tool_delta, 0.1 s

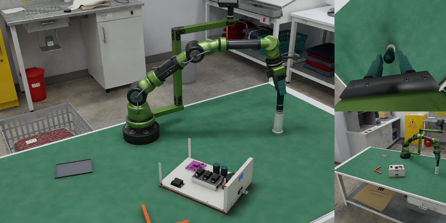R 464 692 1510, 28 96 2, 10 0 -100, 44. Camera 905, -2 46 89, 100 4 0

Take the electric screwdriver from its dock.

R500500529500493500500
